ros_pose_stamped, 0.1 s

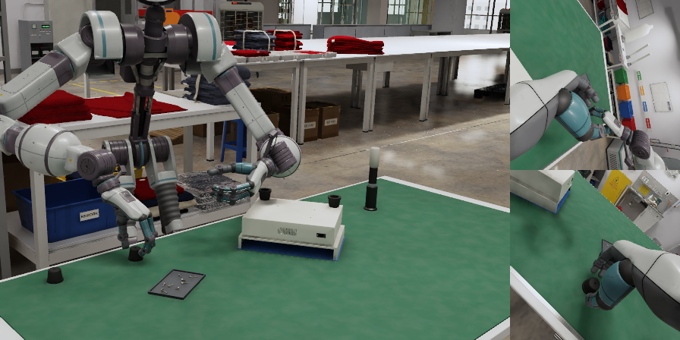R 691 -280 39, 0 0 -100, 86 50 0, 50, tips 21 23 153, 34 94 154, 9 94 154. L 718 -44 207, -26 -97 0, -85 23 47, 56, tips 21 -20 153, 34 -96 154, 9 -96 154. Base. Camera 2296 -789 715, -84 47 -26, 48 88 3
right_pose: {position: {x: 0.6915, y: -0.2797, z: 0.0394}, orientation: {x: -0.499, y: -0.867, z: 0.001, w: 0.001}}
right_gripper: {position: 0.0501}
right_thumb: {thumb_x: 0.0211, thumb_y: 0.0232, thumb_z: 0.1531}
right_index: {index_x: 0.0338, index_y: 0.0937, index_z: 0.1542}
right_middle: {middle_x: 0.0085, middle_y: 0.0937, middle_z: 0.1539}
left_pose: {position: {x: 0.7183, y: -0.0437, z: 0.2073}, orientation: {x: 0.553, y: -0.441, z: 0.281, w: 0.648}}
left_gripper: {position: 0.0557}
left_thumb: {thumb_x: 0.0214, thumb_y: -0.0201, thumb_z: 0.1528}
left_index: {index_x: 0.0339, index_y: -0.0960, index_z: 0.1544}
left_middle: {middle_x: 0.0092, middle_y: -0.0963, middle_z: 0.1543}
base: {forward: 0.0000, left: 0.0000, turn_left: 0.000}

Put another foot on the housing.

right_pose: {position: {x: 0.6911, y: -0.2795, z: 0.0349}, orientation: {x: -0.499, y: -0.867, z: 0.001, w: 0.001}}
right_gripper: {position: 0.0433}
right_thumb: {thumb_x: 0.0212, thumb_y: 0.0275, thumb_z: 0.1531}
right_index: {index_x: 0.0338, index_y: 0.0898, index_z: 0.1541}
right_middle: {middle_x: 0.0091, middle_y: 0.0899, middle_z: 0.1543}
left_pose: {position: {x: 0.7180, y: -0.0437, z: 0.2072}, orientation: {x: 0.553, y: -0.441, z: 0.281, w: 0.648}}
left_gripper: {position: 0.0556}
left_thumb: {thumb_x: 0.0215, thumb_y: -0.0201, thumb_z: 0.1528}
left_index: {index_x: 0.0339, index_y: -0.0957, index_z: 0.1543}
left_middle: {middle_x: 0.0092, middle_y: -0.0964, middle_z: 0.1543}
base: {forward: 0.0000, left: -0.0001, turn_left: 0.000}
